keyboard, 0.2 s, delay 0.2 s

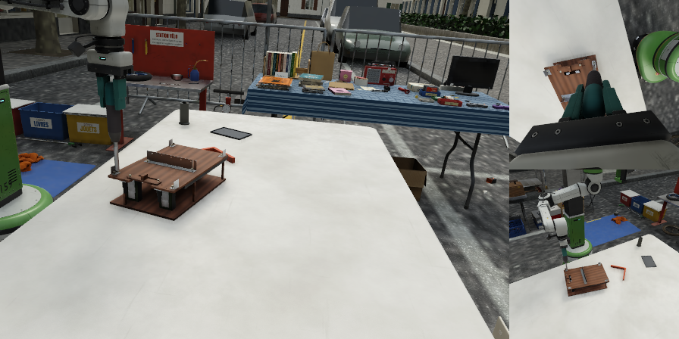R -327 242 1004, 1 100 0, -93 0 37, 32. Base. Camera 1266, 2 36 93, 100 -7 0

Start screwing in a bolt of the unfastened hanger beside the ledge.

> d1 f1 e16 x32
